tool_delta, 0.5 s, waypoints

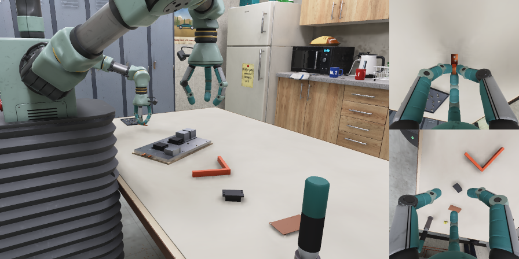R 30 137 801, 0 100 0, 95 0 32, 58, tips 0 -37 147, 32 19 147, -32 19 146. L -270 377 1478, -1 100 0, -2 0 -100, 7, tips 0 11 146, 11 -5 146, -10 -5 146. Base. Camera 421, 0 27 96, 100 -1 0

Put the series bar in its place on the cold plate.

R500500500500500500499t500501500i500500500m499500500 L534528476500500429493t501494497i494506496m504503498 B500500500
